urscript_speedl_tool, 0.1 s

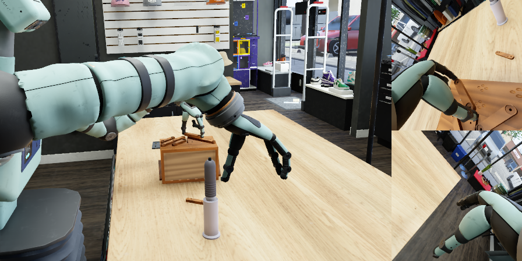R 92 247 603, 0 100 0, 98 0 18, 81, tips 13 -10 103, 18 89 104, 3 89 105. L -18 367 1279, -1 100 0, -82 0 58, 46, tips 12 3 104, 13 -75 105, 5 -37 58. Base. Camera 543, -1 27 96, 100 3 0

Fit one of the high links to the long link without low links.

speedl(in_tool([0.000, 0.000, 0.000, 0.00, 0.00, 0.00]), a=5) # right
rq_move(0) # right
set_thumb([0.000, 0.000, 0.000]) # right
set_index([0.000, 0.000, 0.000]) # right
set_middle([0.000, 0.000, 0.000]) # right
speedl(in_tool([-0.077, 0.031, 0.043, -0.03, 0.02, 0.20]), a=5) # left
rq_move(155) # left
set_thumb([0.000, 0.000, 0.000]) # left
set_index([0.000, 0.000, 0.000]) # left
set_middle([0.000, 0.000, 0.000]) # left
set_base([0.000, 0.000, 0.00])
